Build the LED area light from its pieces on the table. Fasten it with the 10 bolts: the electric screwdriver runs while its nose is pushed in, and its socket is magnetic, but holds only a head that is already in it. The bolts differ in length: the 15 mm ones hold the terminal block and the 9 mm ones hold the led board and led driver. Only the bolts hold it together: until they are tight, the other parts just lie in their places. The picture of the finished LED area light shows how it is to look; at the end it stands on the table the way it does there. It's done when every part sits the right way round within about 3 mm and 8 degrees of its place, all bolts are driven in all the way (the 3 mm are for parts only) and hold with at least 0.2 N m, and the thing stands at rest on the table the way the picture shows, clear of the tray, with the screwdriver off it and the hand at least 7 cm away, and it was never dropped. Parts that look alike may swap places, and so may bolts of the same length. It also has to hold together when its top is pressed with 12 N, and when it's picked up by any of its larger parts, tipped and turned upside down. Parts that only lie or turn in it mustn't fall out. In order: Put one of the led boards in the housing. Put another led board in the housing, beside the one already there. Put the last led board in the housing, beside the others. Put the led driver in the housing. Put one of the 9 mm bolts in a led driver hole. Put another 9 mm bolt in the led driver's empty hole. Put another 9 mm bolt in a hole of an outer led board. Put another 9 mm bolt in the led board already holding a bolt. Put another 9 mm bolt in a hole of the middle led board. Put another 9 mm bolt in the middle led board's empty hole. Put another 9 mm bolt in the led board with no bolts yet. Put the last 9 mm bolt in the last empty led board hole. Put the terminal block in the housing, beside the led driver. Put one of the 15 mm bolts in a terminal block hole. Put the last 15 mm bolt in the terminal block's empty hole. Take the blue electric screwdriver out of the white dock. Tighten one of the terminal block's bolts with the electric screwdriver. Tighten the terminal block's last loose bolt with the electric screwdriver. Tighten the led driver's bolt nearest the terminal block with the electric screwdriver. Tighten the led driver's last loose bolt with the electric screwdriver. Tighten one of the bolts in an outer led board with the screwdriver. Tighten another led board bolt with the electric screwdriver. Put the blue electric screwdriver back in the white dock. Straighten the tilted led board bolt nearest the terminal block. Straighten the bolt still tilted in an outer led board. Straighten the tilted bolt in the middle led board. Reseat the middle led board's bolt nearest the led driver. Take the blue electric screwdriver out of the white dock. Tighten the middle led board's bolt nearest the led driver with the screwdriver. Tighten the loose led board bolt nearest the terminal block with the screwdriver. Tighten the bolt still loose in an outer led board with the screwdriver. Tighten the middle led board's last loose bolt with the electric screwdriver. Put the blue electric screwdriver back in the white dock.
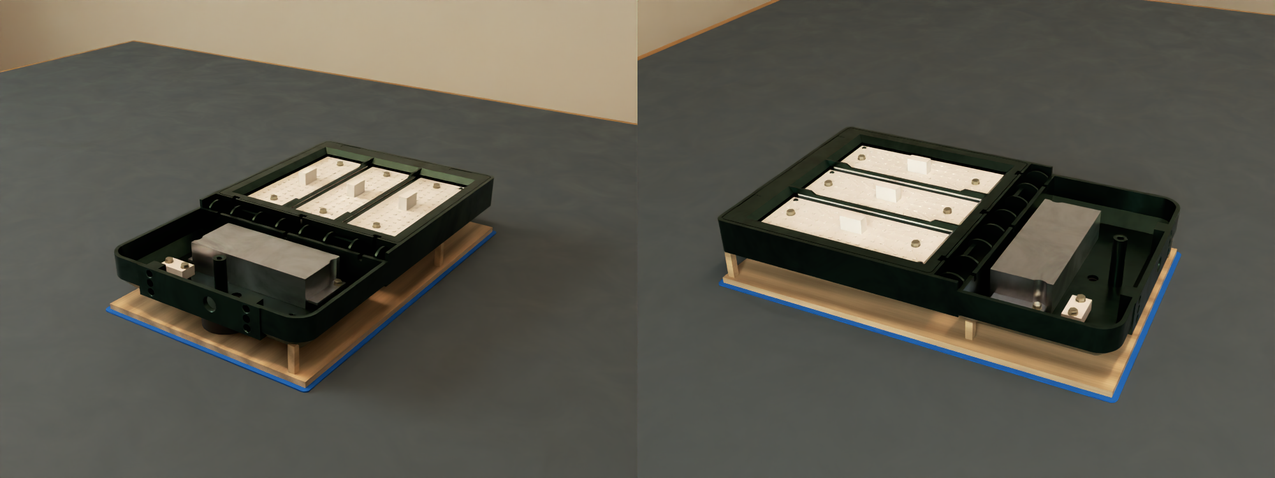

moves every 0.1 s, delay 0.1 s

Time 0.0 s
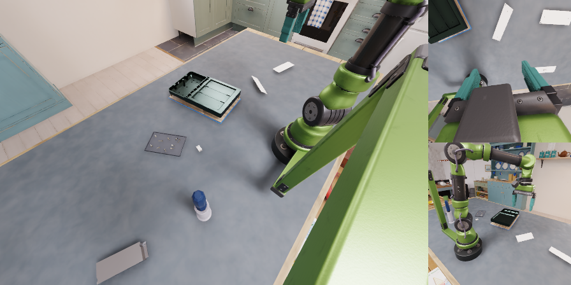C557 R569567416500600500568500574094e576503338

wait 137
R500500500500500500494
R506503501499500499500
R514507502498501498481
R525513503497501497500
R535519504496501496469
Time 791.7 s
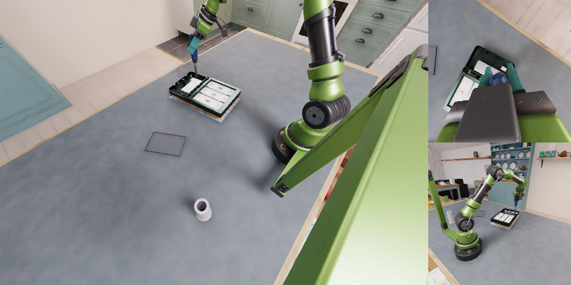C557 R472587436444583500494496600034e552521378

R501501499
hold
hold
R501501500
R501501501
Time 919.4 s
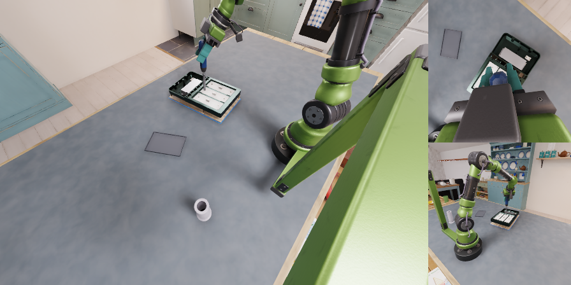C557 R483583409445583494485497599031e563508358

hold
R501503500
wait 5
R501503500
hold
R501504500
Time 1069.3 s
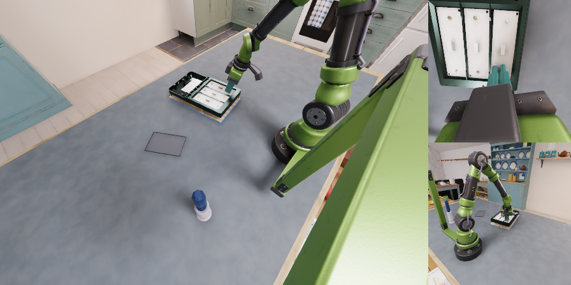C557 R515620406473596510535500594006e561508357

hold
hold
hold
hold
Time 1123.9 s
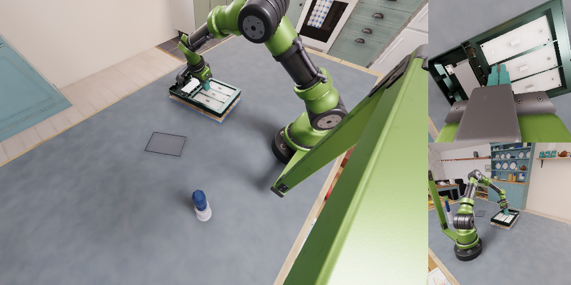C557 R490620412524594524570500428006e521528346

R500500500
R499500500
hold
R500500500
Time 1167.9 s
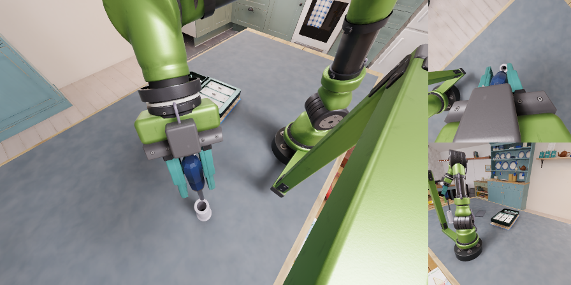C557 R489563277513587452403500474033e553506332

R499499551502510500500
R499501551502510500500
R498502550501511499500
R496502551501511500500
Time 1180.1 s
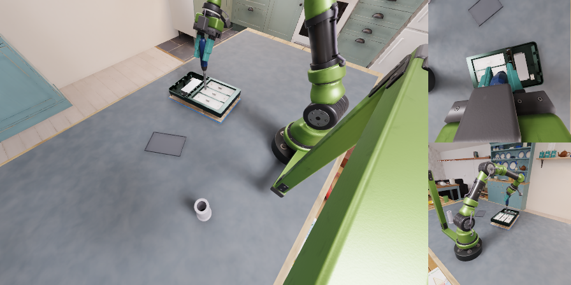C557 R485582407469587461421499561033e547517367

hold
hold
hold
R500500500
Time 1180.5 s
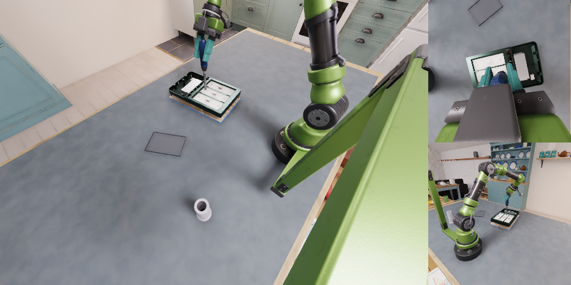C557 R485582407469587461421499561033e547517367

hold
R499500499
hold
hold
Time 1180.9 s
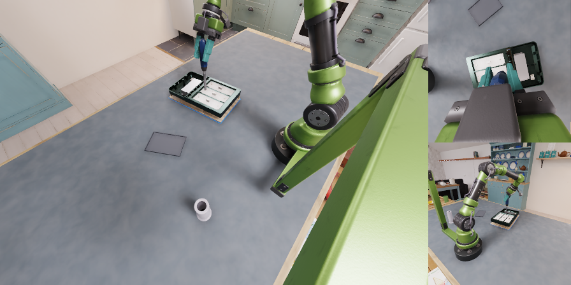C557 R485582406469587461421499561033e547517367

R500500499
hold
R500501500
R500501500
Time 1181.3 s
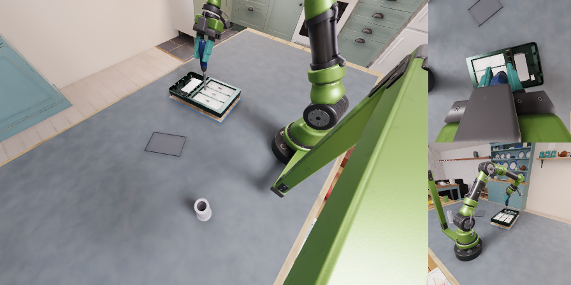C557 R485583406469587461421499561033e547517366

hold
hold
hold
hold
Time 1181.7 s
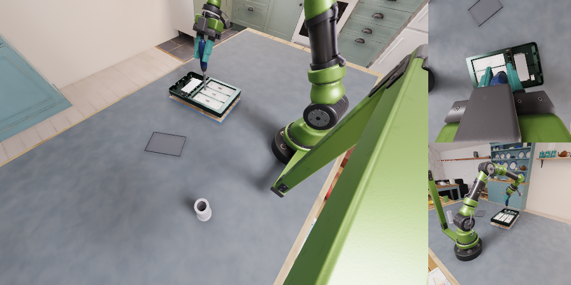C557 R485583406469587461421499561033e547517367

hold
hold
hold
hold
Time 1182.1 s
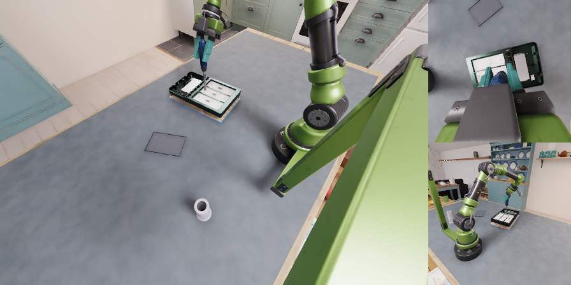C557 R485583406469587461421499561033e547517367

hold
hold
hold
hold
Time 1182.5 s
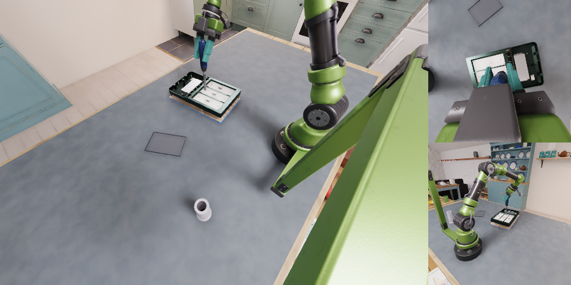C557 R485583406469587461421499561033e547517367

hold
hold
hold
hold
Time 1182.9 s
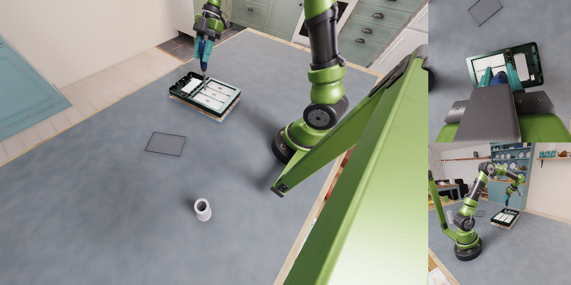C557 R485583406469587461421499561033e547517367

hold
hold
hold
hold
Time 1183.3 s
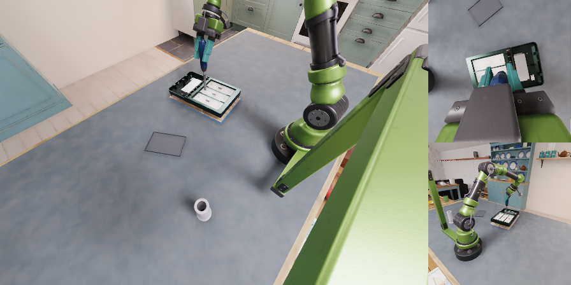C557 R485583406469587461421499561033e547517367

hold
hold
hold
hold
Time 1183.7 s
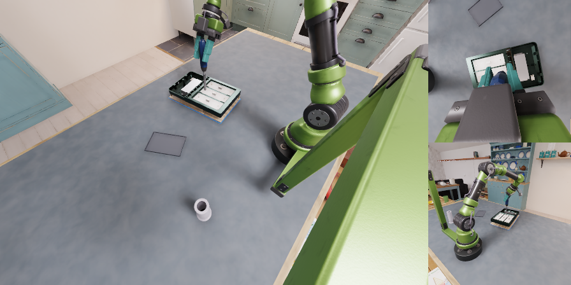C557 R485583406469587461421499561033e547517367

hold
hold
hold
hold
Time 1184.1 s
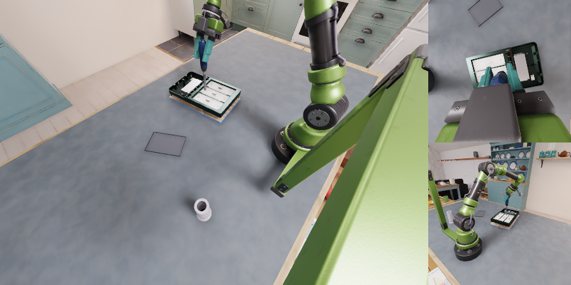C557 R485583406469587461421499561033e547517367

hold
hold
hold
hold
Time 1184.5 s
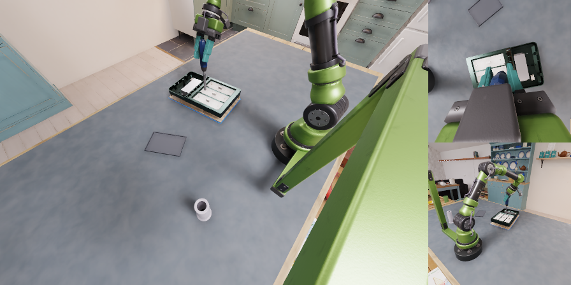C557 R485583406469587461421499561033e547517367

hold
hold
hold
hold
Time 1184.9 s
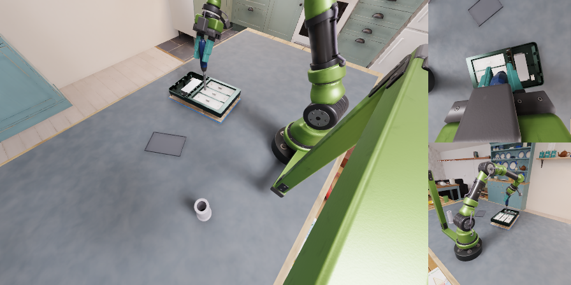C557 R485583406469587461421499561033e547517367

hold
hold
hold
hold
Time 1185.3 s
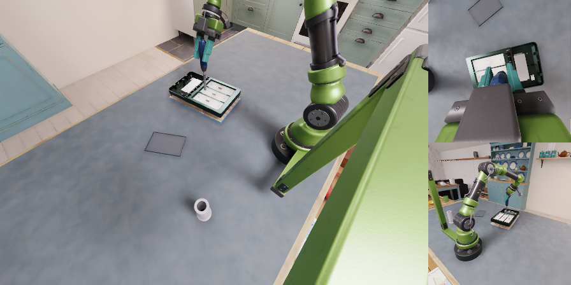C557 R485583406469587461421499561033e547517367

hold
hold
hold
hold
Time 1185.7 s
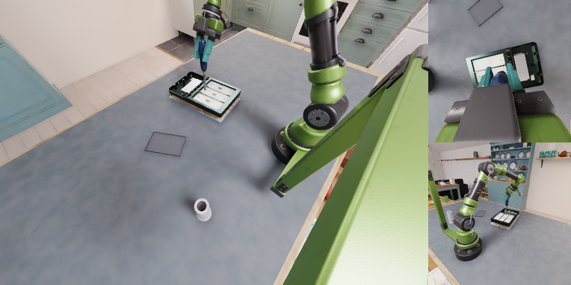C557 R485583406469587461421499561033e547517367

hold
hold
hold
R500502500
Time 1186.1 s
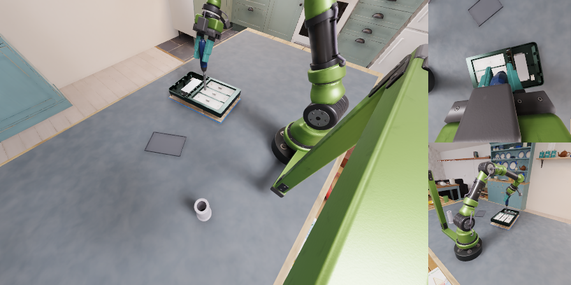C557 R485583406469587461421499561033e547517367

hold
hold
R500502501
hold
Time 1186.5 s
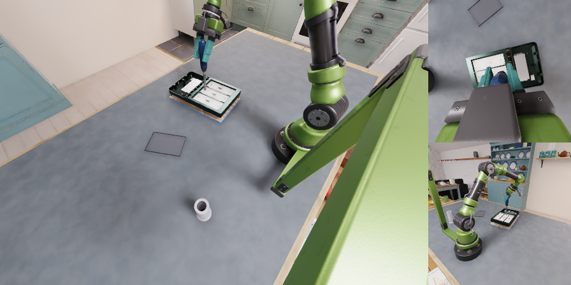C557 R485583406469587461421499561033e547517367

R500502500
hold
hold
R500503500
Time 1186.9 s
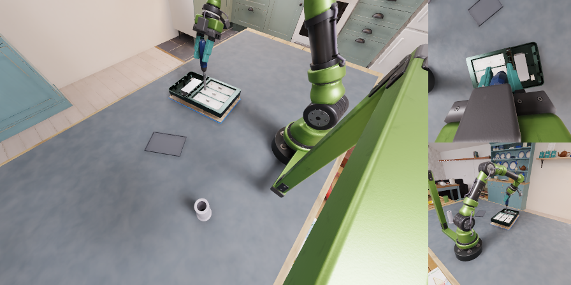C557 R485583406469587461421499561033e547517367

hold
hold
hold
R500503499
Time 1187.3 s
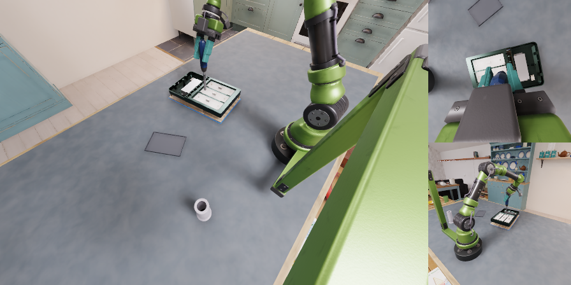C557 R485583406469587461421499561033e547517367

hold
hold
R500503500
hold
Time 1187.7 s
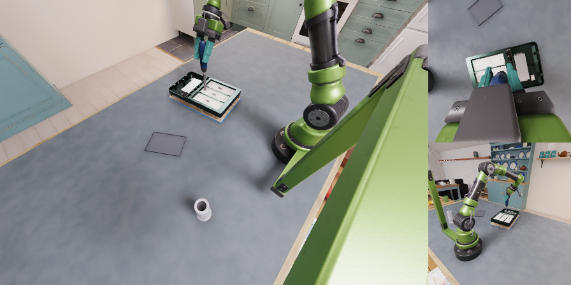C557 R485583406469587461421499561033e547517366

hold
hold
hold
R500503500
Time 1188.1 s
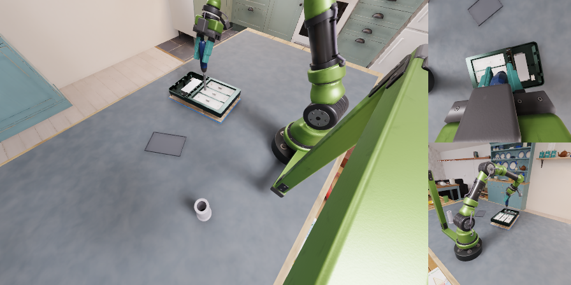C557 R485583406469587461421499561033e547517367

hold
hold
hold
hold
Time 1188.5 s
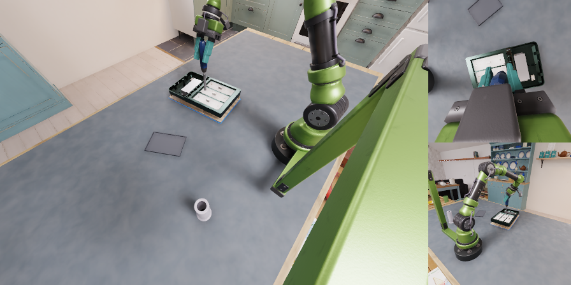C557 R485583406469587461421499561033e547517367

hold
hold
hold
hold
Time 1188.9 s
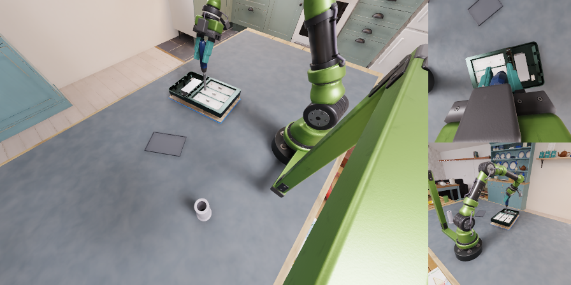C557 R485583406469587461421499561033e547517367

hold
hold
hold
hold
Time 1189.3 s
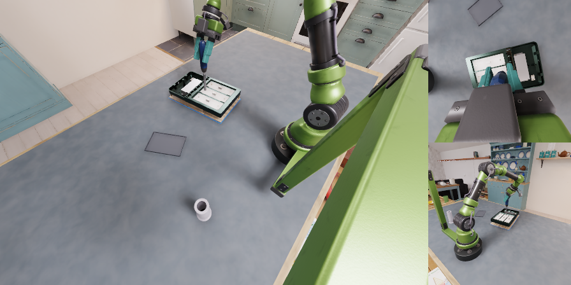C557 R485583406469587461421499561033e547517367

hold
hold
hold
hold
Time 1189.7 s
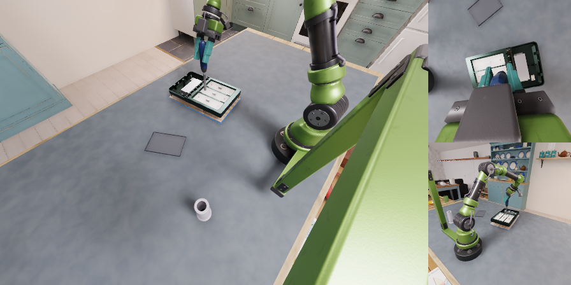C557 R485583406469587461421499561033e547517367

hold
hold
hold
hold
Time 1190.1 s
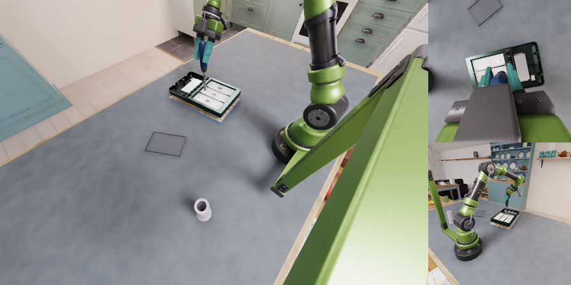C557 R485583406469587461421499561033e547517367

hold
hold
hold
hold
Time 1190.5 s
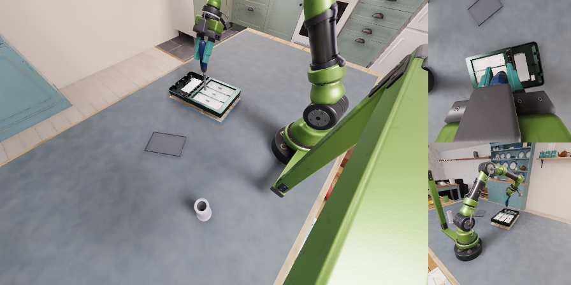C557 R485583406469587461421499561033e547517367

hold
hold
R501503500
hold
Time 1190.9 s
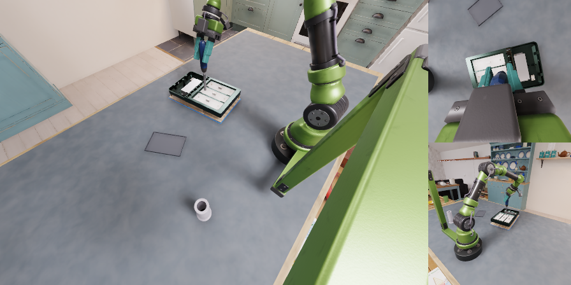C557 R485583406469587461421499561033e547517367

R500503500
R500504500
hold
hold
